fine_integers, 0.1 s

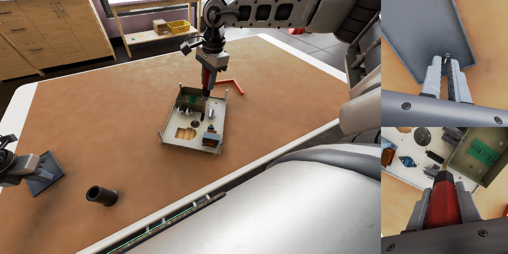R 462 -268 943, -1 2 -100, 100 9 0, 31. L 429 365 783, 0 0 -100, -21 -98 0, 11. Base. Head -25 54. Camera 107 -31 1249, 53 -25 -81, -42 -91 0
46211,-26761,94265,-21056,-23082,-174,3085,42873,36485,78343,31240,-3292,31,1113,0,0,0,-4372,9440

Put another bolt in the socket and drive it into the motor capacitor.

46111,-26869,97113,-21073,-23086,-240,25,42838,36554,77596,31147,-4061,34,1113,9,-4,0,-4353,9439
